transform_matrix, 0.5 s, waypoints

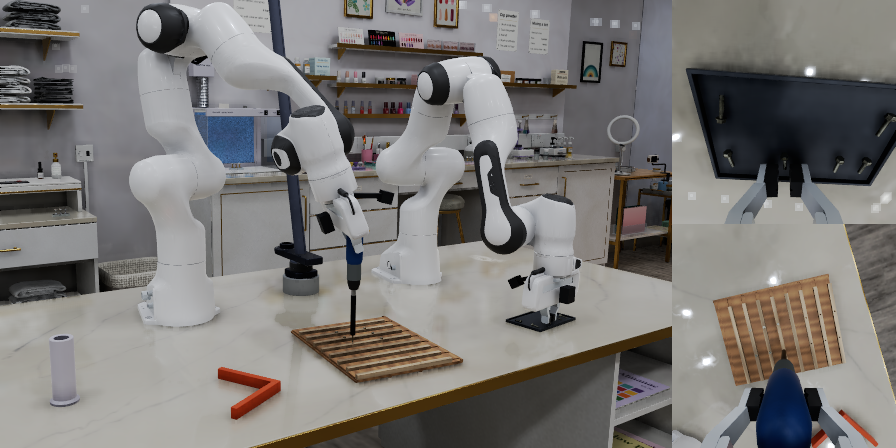R 457 -143 229, 11 33 -94, 94 -33 -1, 34. L 551 353 20, 0 0 -100, -19 98 0, 9. Camera 1574 -923 509, -82 54 -17, 55 84 1
right matrix: 0.314 0.943 0.107 0.457 0.883 -0.332 0.331 -0.143 0.348 -0.010 -0.938 0.229; gripper: 0.034
left matrix: -0.981 -0.192 -0.002 0.551 -0.192 0.981 -0.001 0.353 0.002 -0.001 -1.000 0.020; gripper: 0.009

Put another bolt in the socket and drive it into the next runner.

right matrix: 0.314 0.943 0.107 0.457 0.883 -0.332 0.331 -0.143 0.348 -0.010 -0.937 0.230; gripper: 0.000
left matrix: -0.981 -0.192 -0.001 0.552 -0.192 0.981 -0.001 0.353 0.001 -0.001 -1.000 0.017; gripper: 0.010
